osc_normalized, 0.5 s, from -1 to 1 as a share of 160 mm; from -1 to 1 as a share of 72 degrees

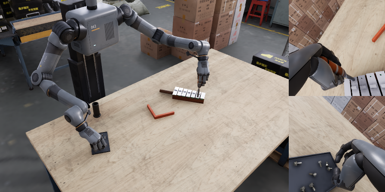R 494 -406 23, 10 4 -99, 99 8 11, 3, tips 17 33 108, 25 60 109, 6 44 75, -13 40 67. L 660 297 156, 0 2 -100, -70 71 2, 22, tips 16 -27 123, 25 -65 124, 6 -65 125, -14 -43 56. Base. Camera 1245 -892 991, -53 60 -59, 75 66 -1

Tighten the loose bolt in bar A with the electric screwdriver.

[0.000, 0.000, 0.000, 0.000, 0.000, 0.000, 0.94, 0.000, 0.000, 0.000, 0.000, 0.000, 0.000, 0.000, 0.000, 0.000, 0.000, 0.000, 0.000, -0.005, 0.002, -0.026, 0.000, 0.000, 0.000, 0.85, 0.000, 0.000, 0.000, 0.000, 0.000, 0.000, 0.000, 0.000, 0.000, 0.000, 0.000, 0.000, 0.000, 0.000, 0.000]
